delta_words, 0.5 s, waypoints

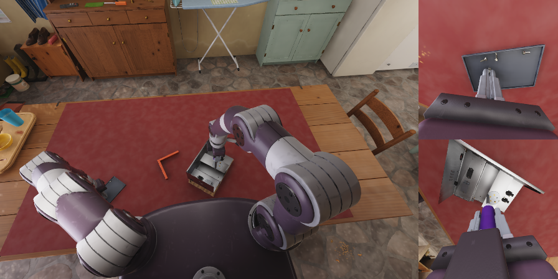R 37 758 394, 0 100 0, -13 0 99, 31. L -547 949 256, 5 100 -6, 77 0 63, 2. Base. Camera 1725, 0 84 54, 100 0 0

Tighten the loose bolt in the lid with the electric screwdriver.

R up 4 ccw 2 close 10 L down 1 tipaway 0 close 2 B500500500
